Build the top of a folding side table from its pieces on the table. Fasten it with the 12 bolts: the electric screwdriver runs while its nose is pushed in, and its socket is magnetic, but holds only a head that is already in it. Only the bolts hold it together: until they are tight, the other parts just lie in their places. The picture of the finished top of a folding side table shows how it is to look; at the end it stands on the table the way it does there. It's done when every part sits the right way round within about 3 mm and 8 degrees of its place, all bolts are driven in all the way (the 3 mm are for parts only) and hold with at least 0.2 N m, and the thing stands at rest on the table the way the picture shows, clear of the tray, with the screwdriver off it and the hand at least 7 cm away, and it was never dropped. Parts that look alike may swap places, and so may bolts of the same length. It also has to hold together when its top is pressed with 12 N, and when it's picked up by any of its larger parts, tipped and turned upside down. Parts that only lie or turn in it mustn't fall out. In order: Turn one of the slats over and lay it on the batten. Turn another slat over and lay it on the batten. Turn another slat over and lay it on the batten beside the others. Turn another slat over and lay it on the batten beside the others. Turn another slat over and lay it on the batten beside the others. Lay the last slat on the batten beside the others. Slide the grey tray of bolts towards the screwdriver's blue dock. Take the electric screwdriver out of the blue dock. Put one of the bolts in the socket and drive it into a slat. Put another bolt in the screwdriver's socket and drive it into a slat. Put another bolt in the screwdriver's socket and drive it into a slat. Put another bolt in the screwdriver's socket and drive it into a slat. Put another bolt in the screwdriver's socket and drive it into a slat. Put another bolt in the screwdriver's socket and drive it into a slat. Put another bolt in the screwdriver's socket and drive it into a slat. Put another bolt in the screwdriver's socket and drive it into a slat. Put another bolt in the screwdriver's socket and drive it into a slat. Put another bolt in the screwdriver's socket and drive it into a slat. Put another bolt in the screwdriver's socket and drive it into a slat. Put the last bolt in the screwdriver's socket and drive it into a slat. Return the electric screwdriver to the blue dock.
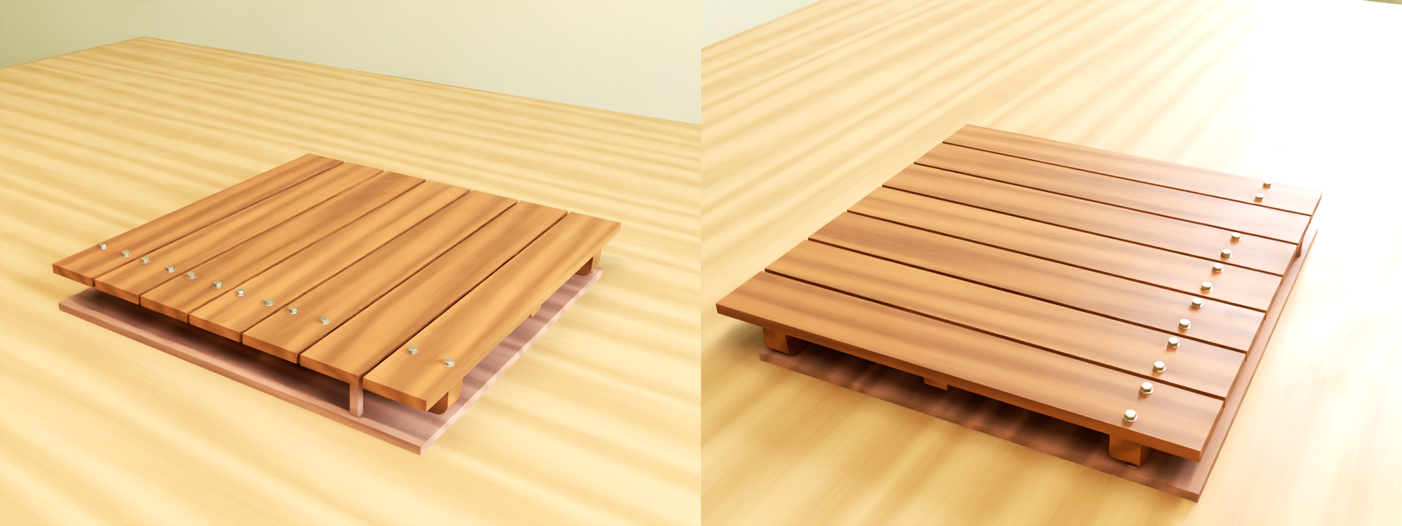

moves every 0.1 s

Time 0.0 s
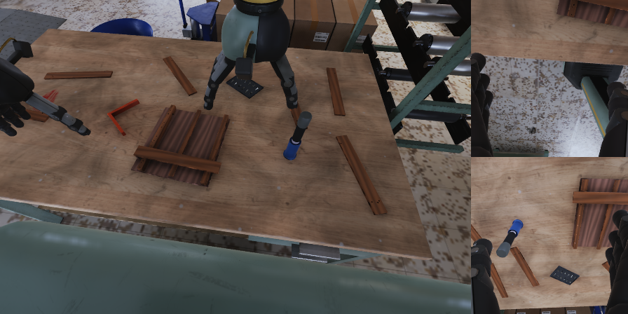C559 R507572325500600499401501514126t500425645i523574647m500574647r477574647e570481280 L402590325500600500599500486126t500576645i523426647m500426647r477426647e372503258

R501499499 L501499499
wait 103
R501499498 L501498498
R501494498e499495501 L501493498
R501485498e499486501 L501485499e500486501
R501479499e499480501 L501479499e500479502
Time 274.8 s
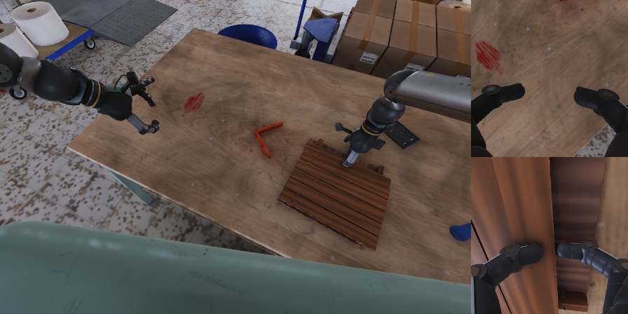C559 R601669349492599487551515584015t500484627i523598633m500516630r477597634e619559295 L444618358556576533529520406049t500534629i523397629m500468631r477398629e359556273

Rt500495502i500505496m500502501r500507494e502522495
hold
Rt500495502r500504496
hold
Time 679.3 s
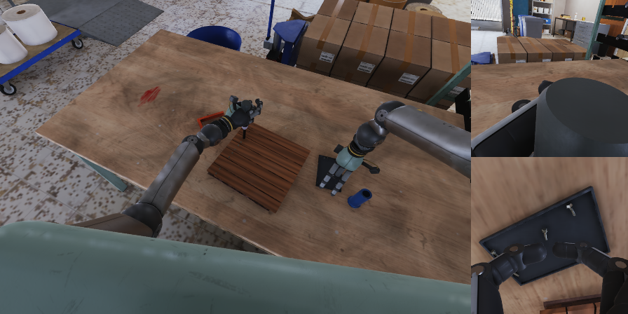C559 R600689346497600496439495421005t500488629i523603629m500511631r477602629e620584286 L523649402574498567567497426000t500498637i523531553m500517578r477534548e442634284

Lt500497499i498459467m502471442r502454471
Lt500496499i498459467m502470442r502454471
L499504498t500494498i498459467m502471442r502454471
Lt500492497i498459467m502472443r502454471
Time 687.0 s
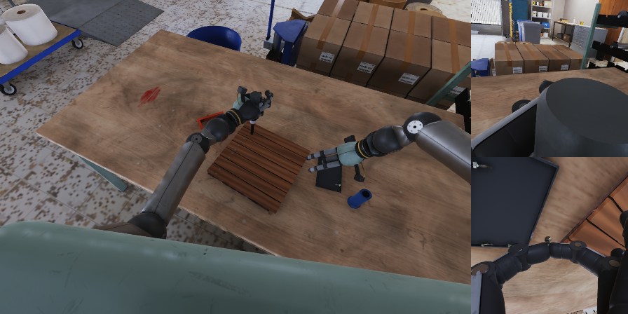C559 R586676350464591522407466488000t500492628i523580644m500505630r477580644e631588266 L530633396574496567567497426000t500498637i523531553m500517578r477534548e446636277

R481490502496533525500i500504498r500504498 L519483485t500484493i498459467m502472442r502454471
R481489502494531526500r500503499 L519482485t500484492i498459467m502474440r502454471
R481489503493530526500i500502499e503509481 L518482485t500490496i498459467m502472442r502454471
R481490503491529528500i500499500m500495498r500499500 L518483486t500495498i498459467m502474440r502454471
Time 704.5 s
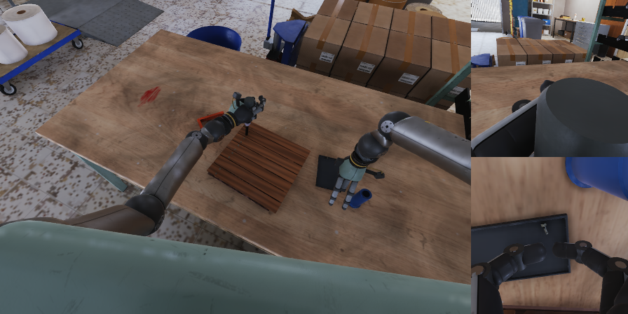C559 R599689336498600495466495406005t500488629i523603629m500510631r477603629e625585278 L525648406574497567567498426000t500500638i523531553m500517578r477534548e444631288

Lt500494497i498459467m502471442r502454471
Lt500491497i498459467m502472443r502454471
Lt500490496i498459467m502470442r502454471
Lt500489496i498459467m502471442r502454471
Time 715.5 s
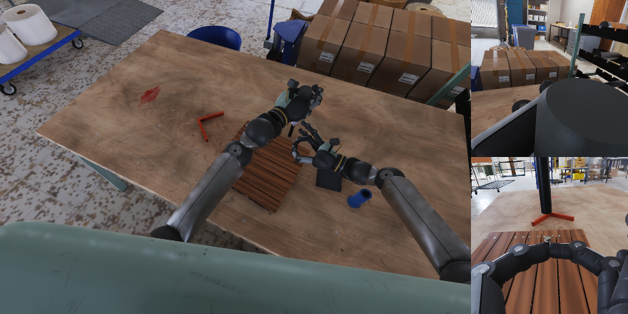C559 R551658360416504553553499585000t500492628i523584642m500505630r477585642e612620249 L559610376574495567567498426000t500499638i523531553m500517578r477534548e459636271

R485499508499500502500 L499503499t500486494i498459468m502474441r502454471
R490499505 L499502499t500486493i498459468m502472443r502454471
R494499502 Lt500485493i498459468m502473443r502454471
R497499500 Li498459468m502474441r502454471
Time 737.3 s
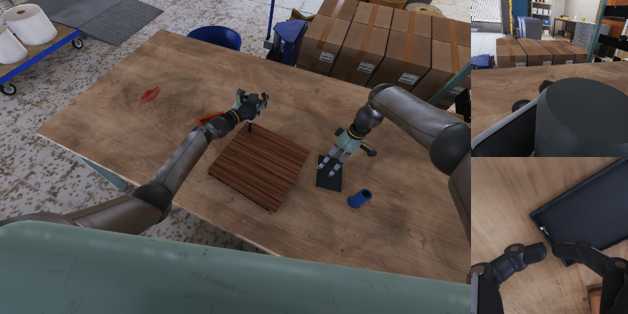C559 R605689364496600497432495427004t500488629i523603629m500510630r477600632e602582302 L529649411574497567567498426000t500499637i523531553m500517577r477534548e448628294

Li498459468m502471443r502454471
Lt500484493i498459468m502471442r502454471
Lt500491496i498459468m502473440r502454471
Lt500496498i498459468m502473440r502454471
Lt500497499i498459468m502473440r502454471
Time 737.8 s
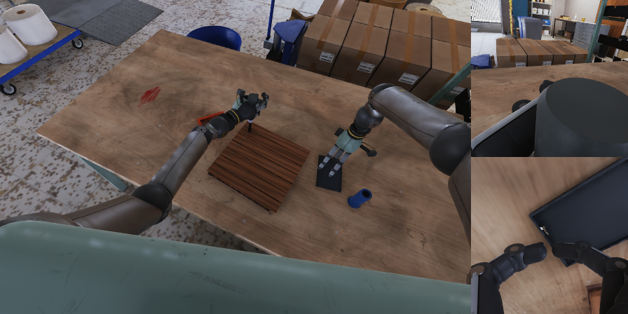C559 R605689364496600497432495427004t500488629i523603629m500510630r477600632e602582302 L529649411574497567567498426000t500500638i523531553m500517577r477534548e448628294

Lt500497499i498459468m502473440r502454471
Lt500494498i498459468m502473441r502454471
Lt500492497i498459468m502474441r502454471
Lt500491497i498459468m502470442r502454471
Lt500490496i498459468m502471442r502454471
Lt500489496i498459468m502472443r502454471
Lt500488495i498459468m502472443r502454471
Lt500487495i498459468m502470443r502454471
Lt500486494i498459468m502471443r502454471
Lt500486494i498459468m502472443r502454471
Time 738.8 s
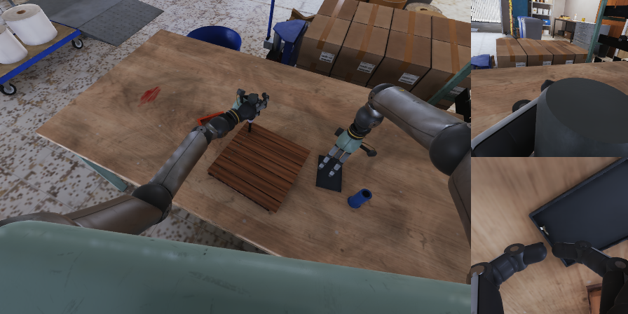C559 R605689364496600497432495427004t500488629i523603629m500510630r477600632e602582302 L529649411574497567567498426000t500500638i523531553m500517577r477534548e448628294

Lt500486493i498459468m502472443r502454471
Lt500485493i498459468m502474441r502454471
Lt500484493i498459468m502472443r502454471
Lt500484492i498459468m502473443r502454471
Lt500483492i498459468m502474441r502454471
Lt500491496i498459468m502472443r502454471
R500501498500498500500 Lt500496498i498459468m502472443r502454471
R500504498500497500500 Lt500497499i498459468m502473443r502454471
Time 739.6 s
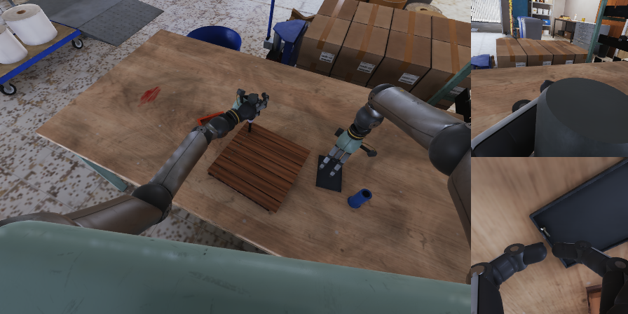C559 R605689364496600497433495426004t500488629i523603629m500510630r477600632e602583302 L529649411574497567567498426000t500500638i523531553m500517577r477534548e448628294

R500505498500497500500 Lt500496499i498459468m502473443r502454471
R500504498500497500500 Lt500494498i498459468m502470442r502454471
R500504498500497500500 Lt500492497i498459468m502471442r502454471
R500504498500497499500 Lt500491497i498459468m502472443r502454471
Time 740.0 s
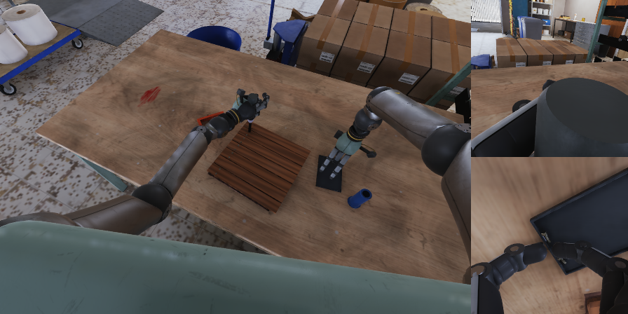C559 R605692364496600496437494423004t500488629i523603629m500510630r477600632e600584302 L529649411574497567567498426000t500502639i523531553m500517577r477534548e448628294

R500504498 Lt500490496i498459468m502472443r502454471
R500504498501499500500 Lt500489495i498459468m502470443r502454471
R499505498 Lt500488495i498459468m502471442r502454471
R499503498500500500500 Lt500487495i498459468m502472443r502454471
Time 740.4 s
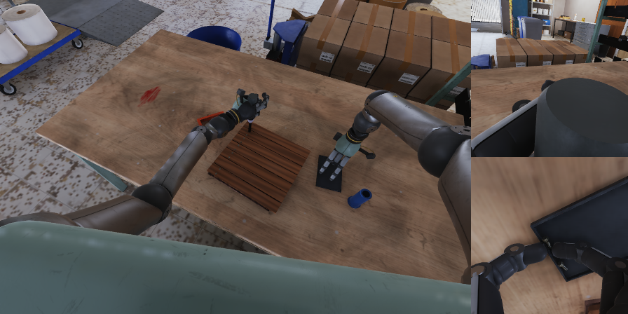C559 R605695364496600497438495422004t500488629i523603629m500510630r477600632e599585302 L529649411574497567567498426000t500501638i523531553m500517577r477534548e448628294

R499501498 Lt500487495i498459468m502474441r502454471
R499500498 Lt500486494i498459468m502471442r502454471
R499501498 Li498459468m502472440r502454471
Lt500485493i498459468m502471443r502454471
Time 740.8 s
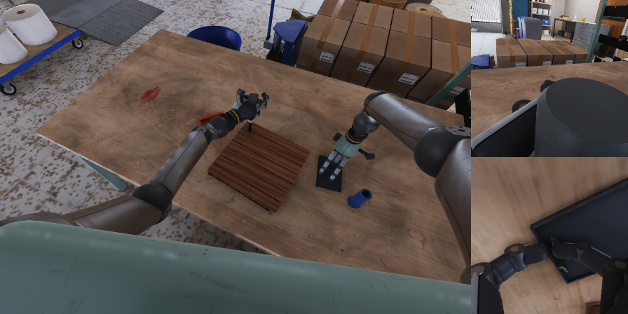C559 R606695364496600497438495422004t500488629i523603629m500510630r477600632e598586303 L529649411574497567567498426000t500500638i523531553m500517577r477534548e448628294

R499499498 Lt500484492i498459468m502471442r502454471
Lt500484492i498459468m502473440r502454471
Lt500483492i498459468m502471443r502454471
Lt500490495i498459468m502471442r502454471
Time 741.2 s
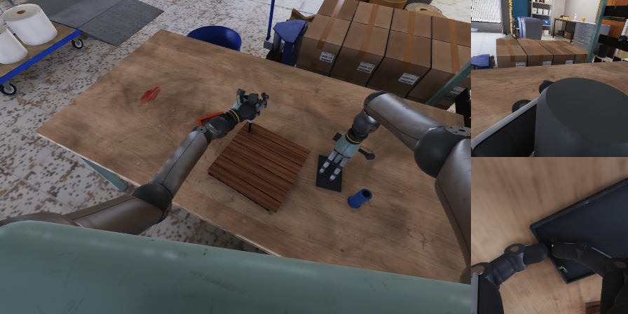C559 R606695364496600497438495422004t500488629i523603629m500510630r477600632e598586303 L529649411574497567567498426000t500498637i523531553m500517577r477534548e448628294

Lt500495498i498459468m502473440r502454471
Rt500499501 Lt500497499i498459468m502473440r502454471
Lt500494498i498459468m502471443r502454471
L499505498t500491497i498459468m502471443r502454471
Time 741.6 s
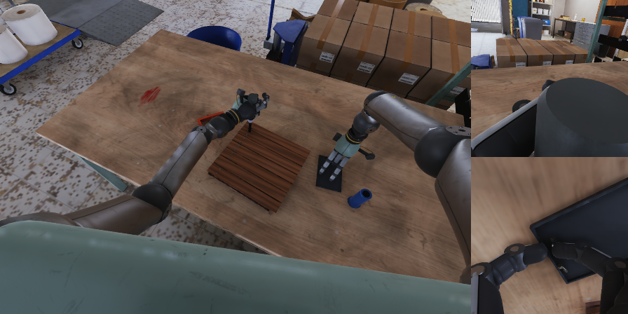C559 R606695364496600497438495422004t500488629i523603629m500510630r477600632e598586303 L529649411574497567567498426000t500502639i523531553m500517577r477534548e448628294

R499499499t500502500m500498500r500503497 Lt500490496i498459468m502472443r502454471
R499500499t500504500m500495500 Lt500489495i498459468m502472440r502454471
Rt500504500 Lt500488495i498459468m502471443r502454471
R499500496t500504500m500496500r500503497 Lt500487495i498459468m502471443r502454471
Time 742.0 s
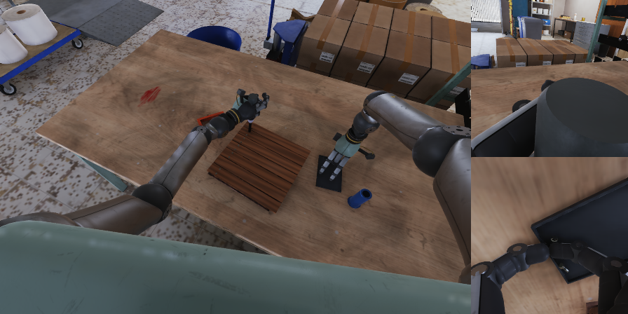C559 R606695364496600497438495422000t500491628i523603629m500506630r477599632e597586303 L529649411574497567567498426000t500501638i523531553m500517577r477534548e449628294

R499500494t500499500m500499500 Lt500487494i498459468m502472443r502454471
R499500493t500501499i500498502m500497498r500502498 Lt500486494i498459468m502474441r502454471
R499500494t500503498i500494505m500494496r500499501 Lt500486493i498459468m502472443r502454471
R500500494i500494505r500496503 Lt500485493i498459468m502473443r502454471
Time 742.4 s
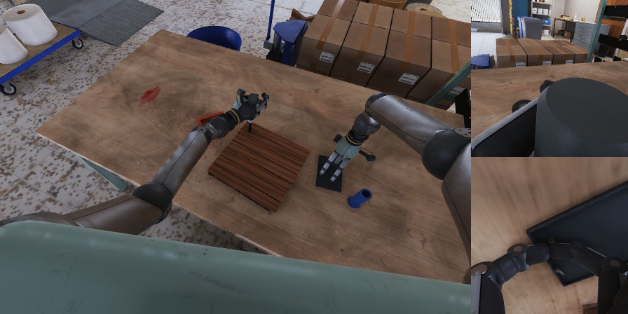C559 R606695362496600497438495422000t500491628i523601631m500506630r477598633e601586301 L529649411574497567567498426000t500499638i523531553m500517577r477534548e448628294

R500500495t500503499i500494505r500494504 Lt500485493i498459468m502474441r502454471
R499499495i500494505r500494505 Lt500487494i498459468m502472443r502454471
R500499495i500493505m500495498r500493504 Lt500486494i498459468m502473443r502454471
R500500495i500493505r500493504 Li498459468m502474441r502454471
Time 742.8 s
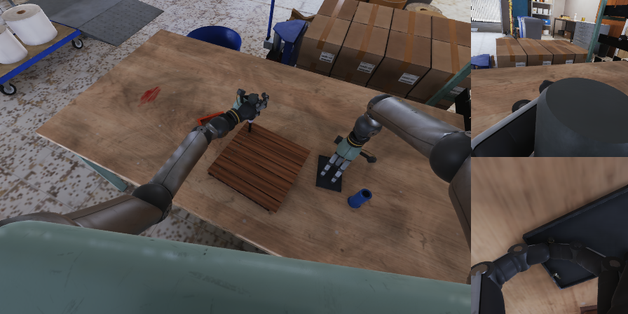C559 R606695360496600497438495422000t500492628i523592638m500505629r477590639e604585300 L529649411574497567567498426000t500499638i523531553m500517577r477534548e448628294

R499500495i500493504r500493504 Li498459468m502472443r502454471
R500500495i500493504r500493504 Lt500485493i498459468m502473443r502454471
R501501495i500493504r500493504 Lt500484492i498459468m502474441r502454471
R501501495i500493504r500493504 Lt500492497i498459468m502472443r502454471
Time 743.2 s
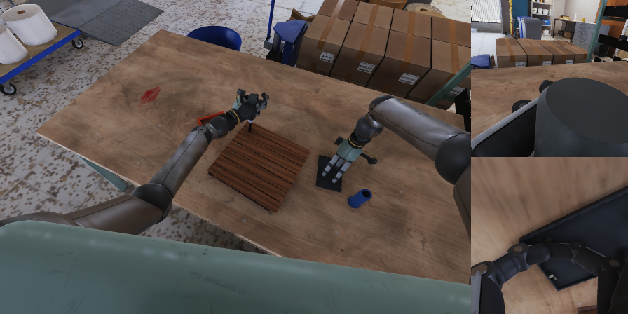C559 R606695359495600496438494422000t500492628i523587641m500505630r477586641e606585298 L529649411574497567567498426000t500499638i523531553m500517577r477534548e449628294

R500501495i500493504 Lt500496498i498459468m502472443r502454471
R501501495r500494503 Lt500497499i498459468m502473443r502454471
R501501495i500496502r500497502 Lt500493497i498459468m502474441r502454471
Rt500501499i500504498m500498498r500504498 Lt500491496i498459468m502471442r502454471
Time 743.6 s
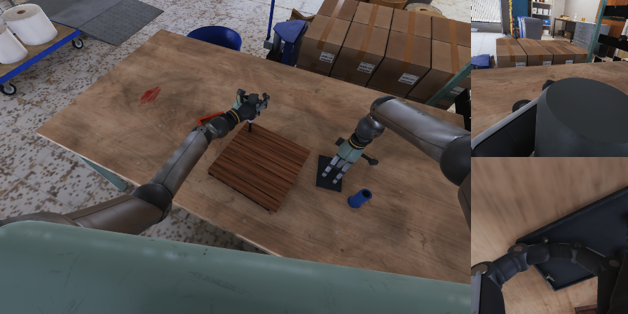C559 R606695358495600496438494422000t500492628i523584643m500505630r477583643e607585297 L529649411574497567567498426000t500502639i523531553m500517577r477534548e449628294

Rt500498500i500511493m500503500r500511494 Lt500489496i498459468m502472440r502454471
R500501498t500496501i500513492m500505501r500515489 Lt500488495i498459468m502473441r502454471
Rt500502501i500515489m500498501r500515488 Lt500488495i498459468m502470442r502454471
Rt500499501i500510492m500499500 L498504498t500487494i498459468m502471442r502454471
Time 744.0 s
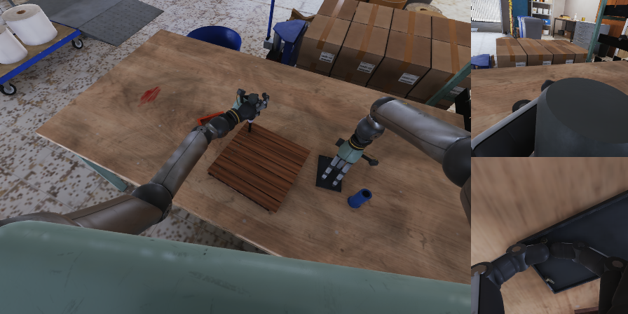C559 R606695357496600496438495422000t500491628i523599633m500507631r477598632e608585297 L529649411574497567567498426000t500501638i523531553m500517577r477534548e448628294

Rt500502500i500503497m500495498r500503497 Lt500486494i498459468m502472440r502454471
Rt500503499i500496503m500494496r500496503 Lt500486494i498459468m502474441r502454471
Ri500494505r500494505 Lt500486494i498459468m502472443r502454471
Rt500503499i500494505r500494505 Lt500485493i498459468m502473443r502454471
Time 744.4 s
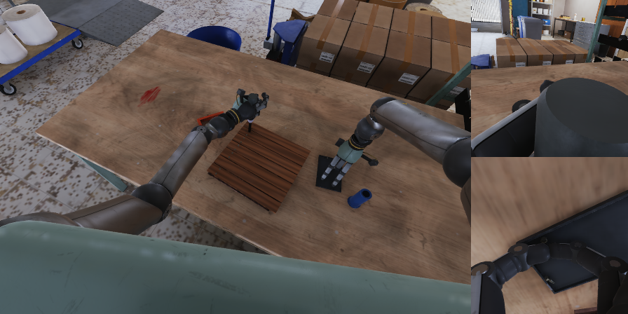C559 R606695357496600497438495422000t500492628i523597634m500506630r477596634e608585297 L529649411574497567567498426000t500499638i523531553m500517577r477534548e448628294

Ri500494505m500495497r500493505 Lt500485493i498459468m502474441r502454471
Ri500493505r500493504e495507501 Lt500486494i498459468m502472443r502454471
Ri500493504r500493504 Li498459468m502473443r502454471
Ri500496503r500493504 Lt500485493i498459468m502474441r502454471
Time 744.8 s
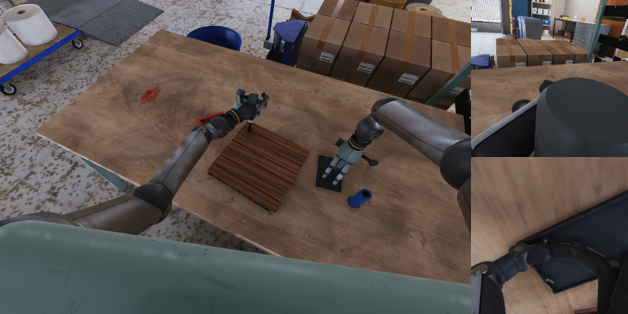C559 R606695357496600496438495422000t500492628i523589639m500506630r477588639e608587296 L529649411574497567567498426000t500499638i523531553m500517577r477534548e448628294

Ri500495503 Li498459468m502472443r502454471
Ri500494503r500496503 Lt500488494i498459468m502473443r502454471
R498500498i500497501r500496503 Lt500495498i498459468m502474441r502454471
R497501498i500496502r500495503 Lt500496498i498459468m502474441r502454471
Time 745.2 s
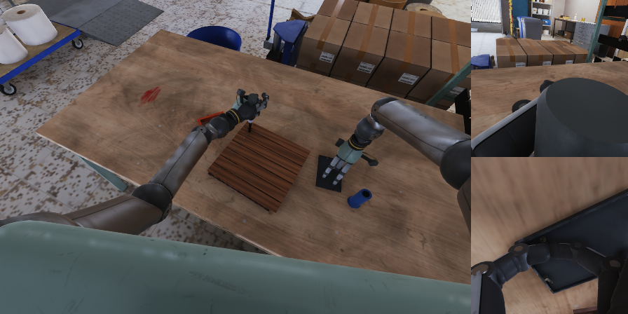C559 R606695357496600496438494422000t500492628i523587641m500506630r477586641e608586296 L529649411574497567567498426000t500499638i523531553m500517577r477534548e449628294

R497501497i500493503r500494503 Li498459468m502472443r502454471
R496500496i500493504r500493503 Li498459468m502472440r502454471
R496501496i500493503r500494503 Lt500492497i498459468m502471443r502454471
R497502496i500494503 Lt500491497i498459468m502472443r502454471
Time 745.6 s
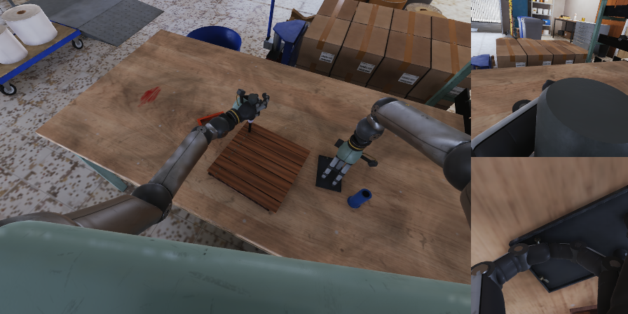C559 R605695356495600496438494422000t500492628i523582643m500506630r477580643e609586295 L529649411574497567567498426000t500502638i523531553m500517577r477534548e448628294

R497502496 Lt500490496i498459468m502472443r502454471
R497501496i500497502 Lt500489496i498459468m502472440r502454471
Rt500500499i500504498m500498498r500507497 Lt500488495i498459468m502472440r502454471
Rt500497501i500516491m500502500r500517491 Lt500487495i498459468m502473441r502454471
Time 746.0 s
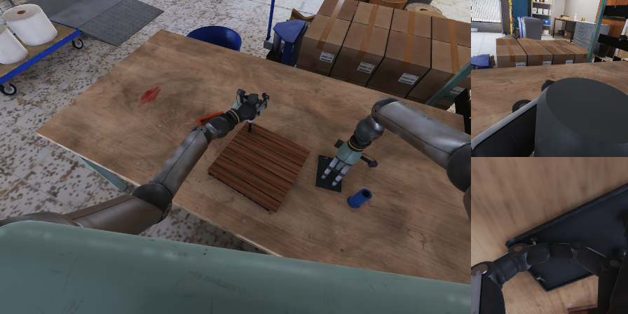C559 R605695355495600496438494422000t500492628i523582643m500506630r477583643e610586294 L529649411574497567567498426000t500501638i523531553m500517577r477534548e448628294

Rt500496501i500520487m500505501r500520487 Li498459468m502472443r502454471
R499500499i500517488r500516488 Lt500486494i498459468m502472440r502454471
Li498459468m502471443r502454471
Ri500505496 Lt500485493i498459468m502471442r502454471
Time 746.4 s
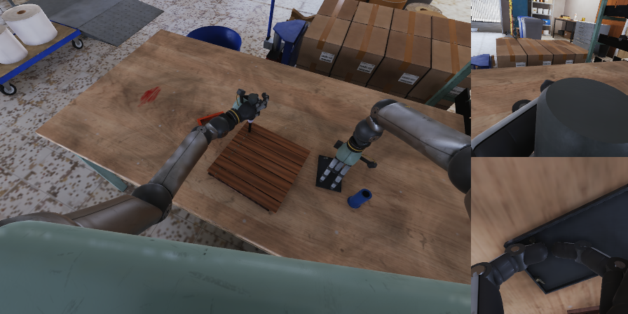C559 R604695355496600496438495422004t500488629i523602630m500510631r477597634e611587294 L529649411574497567567498426000t500500638i523531553m500517577r477534548e448628294

R499500499 Lt500484493i498459468m502472440r502454471
Lt500484492i498459468m502471443r502454471
R499500500 Lt500483492i498459468m502471442r502454471
R499501500t500502500m500497499 Lt500492496i498459468m502473440r502454471
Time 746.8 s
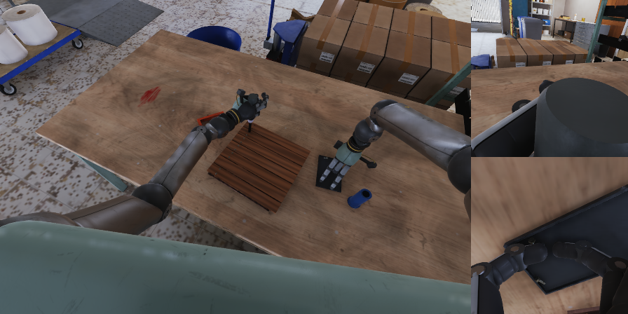C559 R604696355496600497438495422004t500489628i523602630m500510631r477598633e611587294 L529649411574497567567498426000t500498638i523531553m500517577r477534548e448628294

Rt500505500m500494499 Lt500496498i498459468m502473440r502454471
Rm500495500r500505496 Lt500497499i498459468m502473440r502454471
Rm500496500 Li498459468m502472440r502454471
Rt500499500m500498499 Li498459468m502473441r502454471
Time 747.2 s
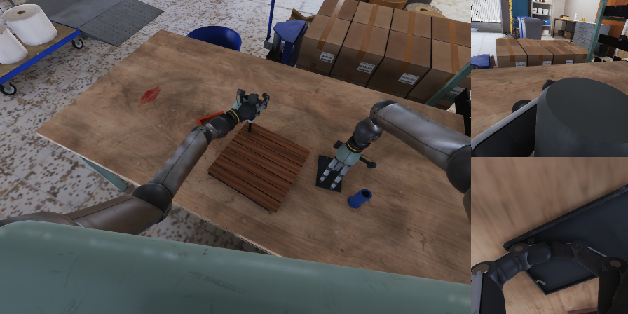C559 R604696355496600497438495422000t500492629i523602630m500507631r477600631e610587294 L529649411574497567567498426000t500502639i523531553m500517577r477534548e448628294

Rt500502499i500498502m500494497r500500499 Lt500492497i498459468m502474441r502454471
Rt500503498i500494505m500493495r500495504 Lt500490496i498459468m502471442r502454471
Ri500492507m500493496r500492506 Lt500489496i498459468m502471442r502454471
Ri500492506r500494505 Lt500488495i498459468m502472443r502454471
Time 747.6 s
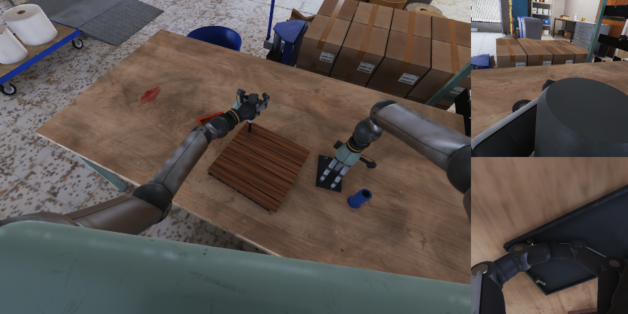C559 R604696355496600497438495422000t500492628i523596635m500505630r477592638e610587294 L529649411574497567567498426000t500502639i523531553m500517577r477534548e448628294

Ri500493505m500494497r500496503e496507499 Lt500488495i498459468m502472443r502454471
Ri500495503 Lt500487494i498459468m502470443r502454471
Ri500498501r500498501 Lt500486494i498459468m502471442r502454471
Ri500499501r500498501 Lt500486494i498459468m502472443r502454471
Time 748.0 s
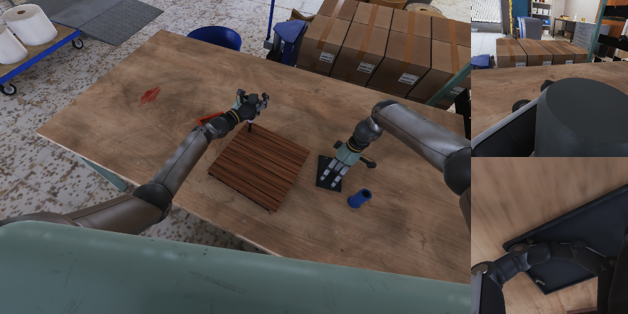C559 R604696355496600496438494422000t500492628i523589640m500505630r477590639e610588293 L529649411574497567567498426000t500500638i523531553m500517577r477534548e448628294

R500500500 Lt500486493i498459468m502474441r502454471
Rr500496502 Lt500485493i498459468m502472443r502454471
Rr500495503 Lt500484492i498459468m502473443r502454471
Rr500494504 Li498459468m502474441r502454471
Rr500493504 Lt500484492i498459468m502472443r502454471
Rr500495503 Lt500491496i498459468m502473443r502454471
Rr500496502 Lt500496499i498459468m502474441r502454471
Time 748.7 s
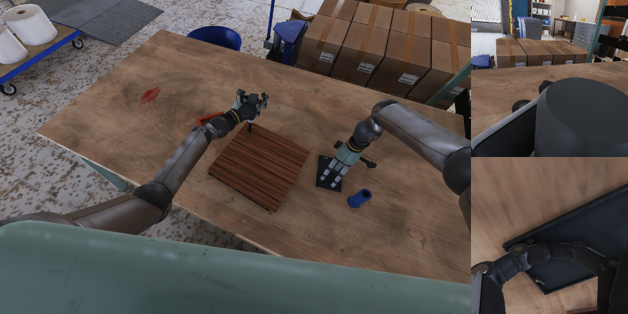C559 R604696355495600496438494422000t500492628i523590639m500505630r477588640e610588294 L529649411574497567567498426000t500498637i523531553m500517577r477534548e449628294

Rr500495503 Lt500497499i498459468m502474441r502454471
Lt500493498i498459468m502472443r502454471
Lt500491496i498459468m502472440r502454471
Lt500489496i498459468m502472440r502454471
Rr500496502 Lt500488495i498459468m502473441r502454471
Lt500487495i498459468m502474441r502454471
Lt500487494i498459468m502471442r502454471
Rr500494503 Lt500486494i498459468m502472440r502454471
Rr500493504 Lt500486494i498459468m502473441r502454471
Lt500485493i498459468m502472443r502454471
Rr500493504 Lt500485493i498459468m502473443r502454471
Lt500484493i498459468m502474441r502454471
Rr500494503 Lt500486494i498459468m502472443r502454471
Lt500486493i498459468m502473443r502454471
Lt500494497i498459468m502474441r502454471
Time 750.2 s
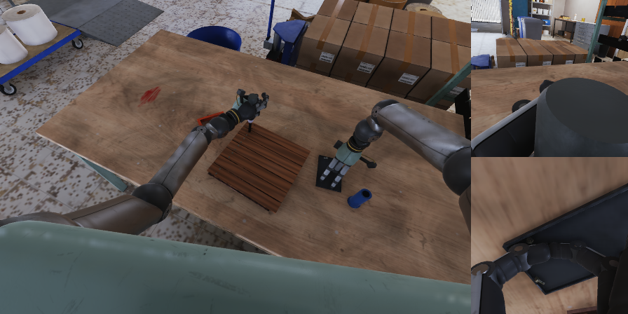C559 R604696355495600496438494422000t500492628i523590639m500505630r477587641e610588294 L529649411574497567567498426000t500499638i523531553m500517577r477534548e449628294

Rr500493504 Lt500496498i498459468m502472443r502454471
Li498459468m502473443r502454471
Li498459468m502470442r502454471
Lt500492497i498459468m502471442r502454471
Rr500494503 Lt500491497i498459468m502472443r502454471
Lt500490496i498459468m502470442r502454471
Lt500489496i498459468m502471442r502454471
Rr500493504 Lt500488495i498459468m502472440r502454471
Lt500488495i498459468m502474441r502454471
Lt500487495i498459468m502472443r502454471
Rr500494503 Lt500486494i498459468m502472440r502454471
Lt500486494i498459468m502471443r502454471
Lt500485493i498459468m502474441r502454471
Rr500493503 Lt500484493i498459468m502472443r502454471
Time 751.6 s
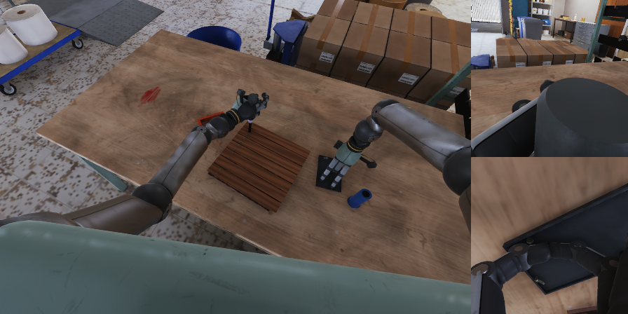C559 R604696355495600496438494422000t500492628i523590639m500505630r477586641e610588294 L529649411574497567567498426000t500499638i523531553m500517577r477534548e449628294

Rr500493504 Lt500484492i498459468m502473443r502454471
Lt500483492i498459468m502474441r502454471
R500497500 Lt500491496i498459468m502474441r502454471
R500494500t500502499m500495497 Lt500496498i498459468m502474441r502454471
R501490502502496498500t500503499r500496502 Lt500497499i498459468m502474441r502454471
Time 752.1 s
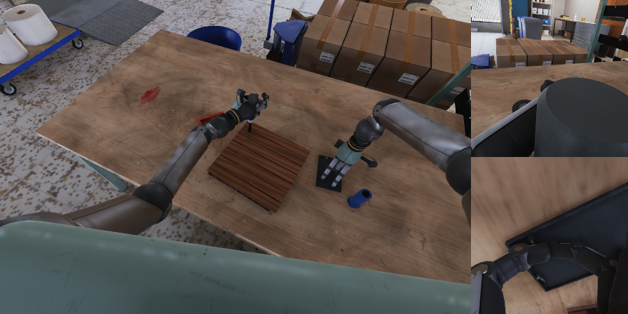C559 R604694355496600496438495421000t500492628i523589640m500505630r477581644e610588293 L529649411574497567567498426000t500501638i523531553m500517577r477534548e448628294

R501487504502491498500m500494497 Lt500493497i498459468m502472443r502454471
R501487505502488498500t500502499i500503498m500496497r500504498 Lt500491496i498459468m502472440r502454471
R501490505502487498500t500501500i500508494m500499499r500513492 Lt500489496i498459468m502472440r502454471
R501493504502489499500t500496501i500507495m500504500r500515490 Lt500488495i498459468m502473441r502454471
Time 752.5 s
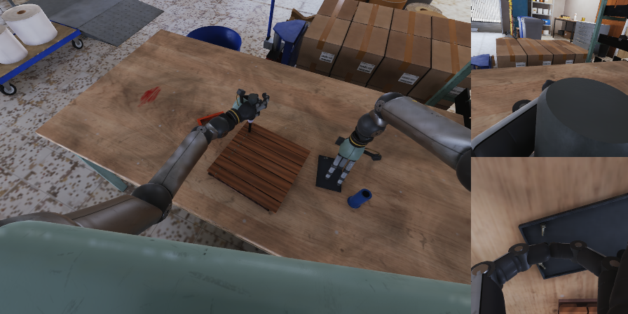C559 R606690358499600499453499412000t500492628i523593637m500506631r477588640e613585293 L529649411574497567567498426000t500501638i523531553m500517577r477534548e448628294

R500496502501493499500i500511491m500505500r500513491 Lt500488495i498459468m502474441r502454471
R500497501r500512491 Lt500487495i498459468m502471442r502454471
Rm500502500 Lt500486494i498459468m502472440r502454471
Lt500486494i498459468m502473441r502454471
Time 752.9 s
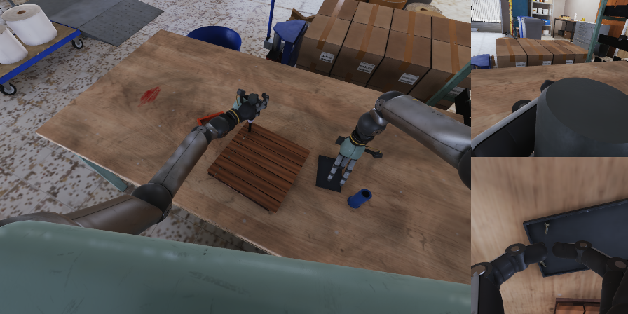C559 R606689358500600500457500410004t500489629i523602630m500510631r477602630e613584293 L529649411574497567567498426000t500500638i523531553m500517577r477534548e448628294

Lt500485493i498459468m502472443r502454471
Rr500501499 Lt500485493i498459468m502473443r502454471
Rt500499500 Lt500484493i498459468m502474441r502454471
Lt500486494i498459468m502472443r502454471
Lt500486493i498459468m502473443r502454471
Lt500493497i498459468m502474441r502454471
Lt500494497i498459468m502472443r502454471
Li498459468m502473443r502454471
Lt500489495i498459468m502474441r502454471
Lt500488495i498459468m502471442r502454471
Lt500487495i498459468m502472440r502454471
Lt500486494i498459468m502473440r502454471
Lt500486494i498459468m502471443r502454471
Lt500485493i498459468m502472443r502454471
